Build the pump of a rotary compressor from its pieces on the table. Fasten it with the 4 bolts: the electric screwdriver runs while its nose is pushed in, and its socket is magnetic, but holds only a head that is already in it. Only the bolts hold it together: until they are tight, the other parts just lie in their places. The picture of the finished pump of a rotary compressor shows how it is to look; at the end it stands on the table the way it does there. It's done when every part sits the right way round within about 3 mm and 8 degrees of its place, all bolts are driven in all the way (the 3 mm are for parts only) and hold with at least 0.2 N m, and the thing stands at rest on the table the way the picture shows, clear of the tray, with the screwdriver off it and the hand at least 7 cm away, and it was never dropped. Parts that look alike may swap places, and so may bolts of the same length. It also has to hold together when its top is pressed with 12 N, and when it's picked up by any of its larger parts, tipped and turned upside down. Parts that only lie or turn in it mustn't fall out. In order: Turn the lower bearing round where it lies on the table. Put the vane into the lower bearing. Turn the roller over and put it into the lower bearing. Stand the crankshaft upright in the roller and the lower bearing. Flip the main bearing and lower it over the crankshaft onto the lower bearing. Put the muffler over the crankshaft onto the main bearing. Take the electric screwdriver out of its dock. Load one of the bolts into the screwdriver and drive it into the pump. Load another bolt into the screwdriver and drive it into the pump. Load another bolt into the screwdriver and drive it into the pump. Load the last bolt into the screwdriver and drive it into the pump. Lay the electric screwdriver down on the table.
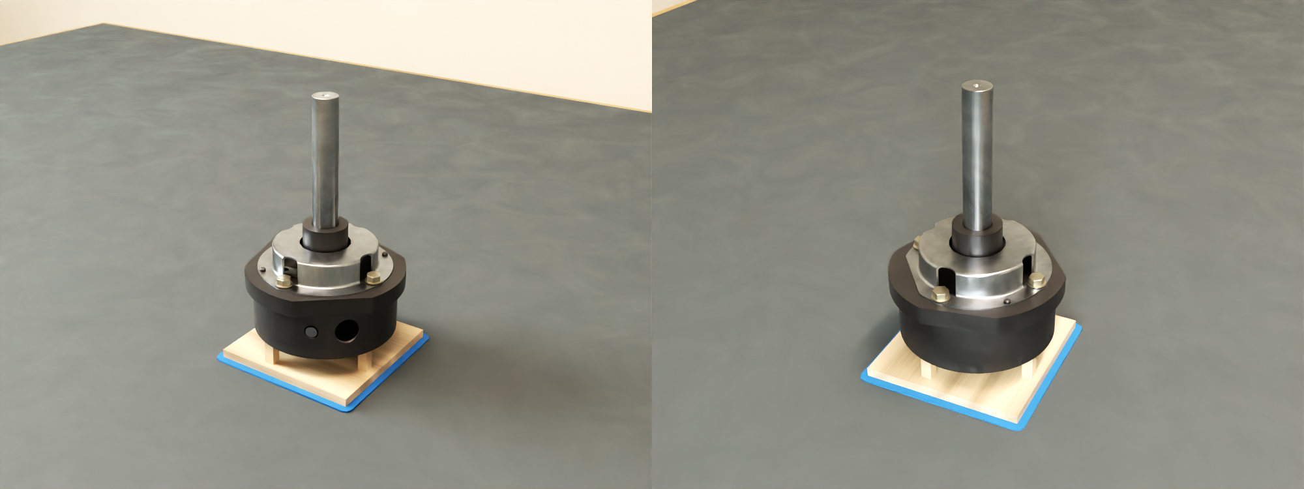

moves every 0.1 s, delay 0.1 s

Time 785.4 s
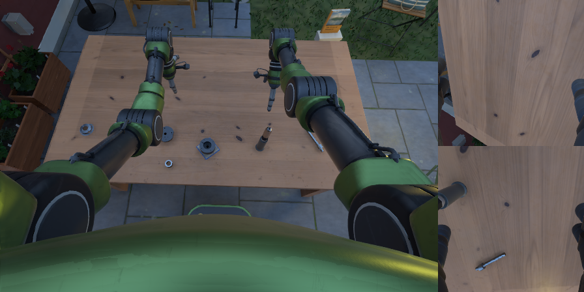C569 R555696391500600500504500600126t500425646i512574647m488574647e555610327 L450691413503588548496548412126t500575645i512426647m488426647e446628316

R500498497 L500499498
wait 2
L500499499
R500498496
hold
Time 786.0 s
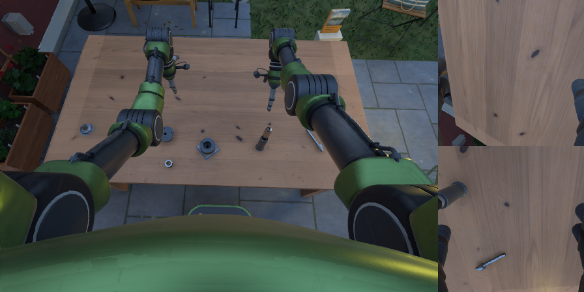C569 R555696391500600500504500600126t500425646i512574647m488574647e555609327 L450691413503588548496548412126t500575645i512426647m488426647e446628316

hold
hold
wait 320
L501500497
L503503494499498500500
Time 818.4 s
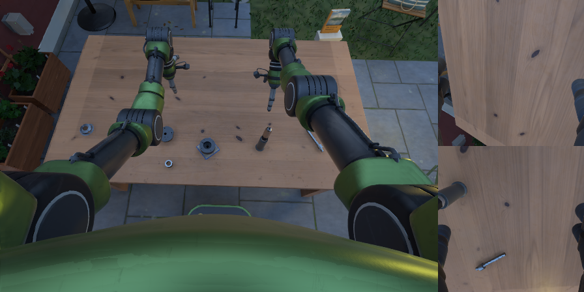C569 R555696391500600500504500600126t500425646i512574647m488574647e555610327 L450691413503588548496548412126t500575645i512426647m488426647e446628316

L507508488497496499500t500499500i500501500m500501500
L512515482496494498500
L517522473494492498500t500497501i500502501m500502501
L521529465492490497500t500491503i500507502m500507502
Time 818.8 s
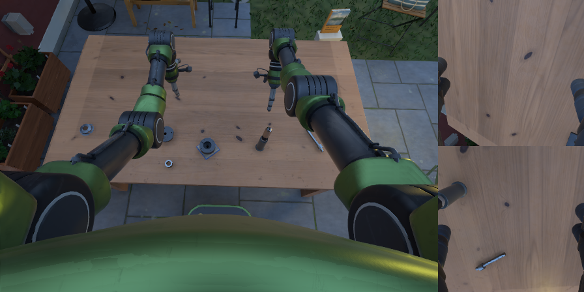C569 R555696391500600500504500600126t500425646i512574647m488574647e555610327 L452694409502589545501545411126t500574646i512427647m488427647e447629314

L525533459490488497500t500482505i500514504m500514504
L527536454489486497500t500472505i500522505m500522505
L528536452489485497500i500517503m500517503
L528536450489485496500t500478500i500517501m500517501
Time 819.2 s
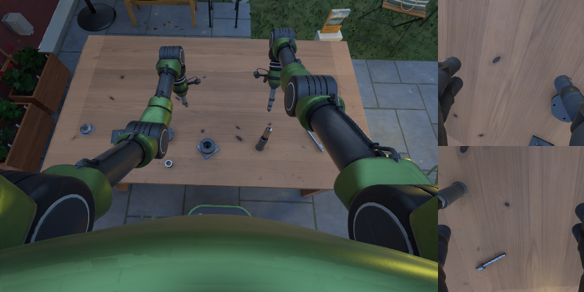C569 R555696391500600500504500600126t500425646i512574647m488574647e555610327 L462707394498594533518533407086t500549651i512446652m488446652e450635307

L528536450489485496500t500492498i500508499m500508499
L528535450489485496500t500488497i500511499m500511499
L527535450489485496500t500496497i500506498m500506498
L526535449489485496500t500510496i500499496m500499496
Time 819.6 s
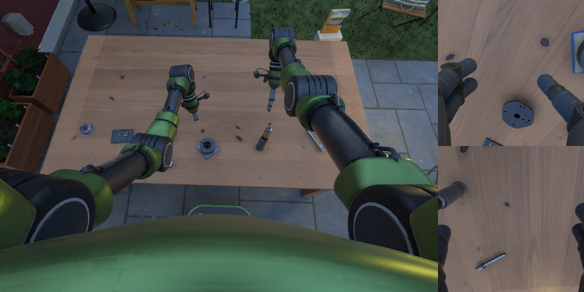C569 R555696391500600500504500600126t500425646i512574647m488574647e555610327 L470718379497598522533521408062t500536649i512457651m488457651e452639301

L525535449489485496500t500516497i500492496m500492496
L524534451490485496500t500522497i500483497m500483497
L521531455490486496500t500517499i500484499m500484499
L518528460491487497500
